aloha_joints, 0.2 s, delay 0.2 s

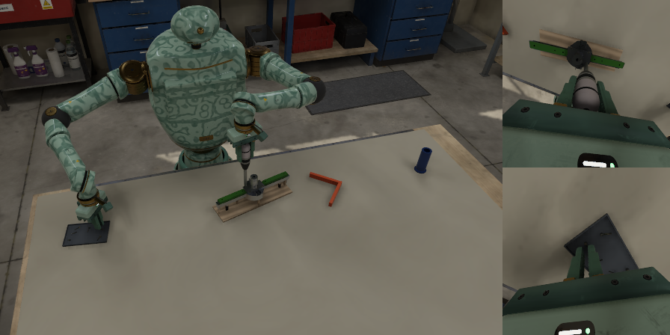R joints 71 71 -75 93 -127 92 -63, 477 -449 29, 0 0 -100, 85 -53 0, 9. L joints 104 27 -82 104 137 -122 -46, 474 86 219, 0 1 -100, 25 -97 -1, 36. Torso joints 248. Base. Camera 1556 -194 1159, -72 20 -66, 27 96 0
[1.820, 0.465, -1.432, 1.807, 2.389, -2.134, -0.802, 0.33, 1.242, 1.236, -1.303, 1.620, -2.223, 1.601, -1.105, 0.08, 0.248, 0.000, 0.000, 0.000]

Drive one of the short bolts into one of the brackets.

[1.807, 0.468, -1.429, 1.813, 2.369, -2.127, -0.805, 0.24, 1.227, 1.237, -1.291, 1.623, -2.236, 1.606, -0.972, 0.09, 0.248, 0.000, 0.000, 0.000]
